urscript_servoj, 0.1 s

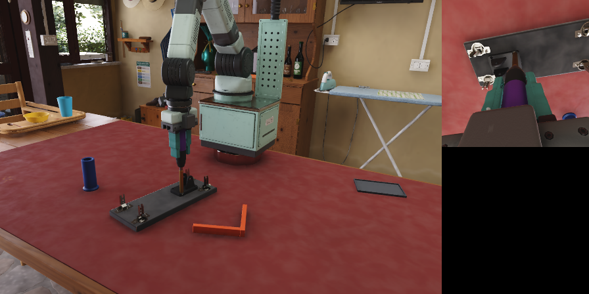R joints -2 37 8 115 -9 29 -64, 426 33 920, -1 0 -100, 99 -17 -1, 30. Camera 1125 572 1240, -82 -47 -33, -51 86 2
servoj([-0.0427, 0.6411, 0.1319, 2.0151, -0.1645, 0.5043, -1.1119])
rq_move(174)

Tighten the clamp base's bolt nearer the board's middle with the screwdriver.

servoj([-0.0436, 0.6418, 0.1309, 2.0187, -0.1653, 0.5032, -1.1104])
rq_move(254)
